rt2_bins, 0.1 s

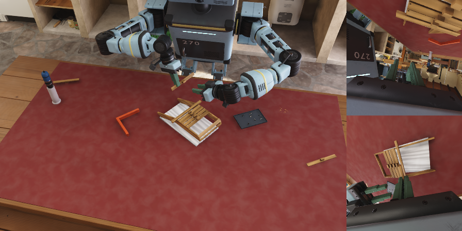R 444 -59 219, 20 35 -92, -52 -75 -40, 3. L 453 43 212, -46 -79 -41, 86 -51 -1, 30. Base. Camera 1556 206 1241, -65 -17 -74, -22 97 -3

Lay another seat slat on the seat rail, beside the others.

0 130 135 123 129 127 131 255 128 128 128 128 128 128 186 128 128 128
